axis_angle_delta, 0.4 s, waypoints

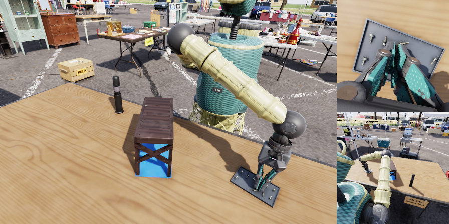R 716 293 29, 20 -4 -98, -18 -98 1, 6. Base. Camera 1244 162 564, -77 -36 -53, -45 89 5

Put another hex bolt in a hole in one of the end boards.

position: 6.3 -9.9 7.5; rotation: -0.65 -0.12 -0.75 21.9; gripper: 0.0
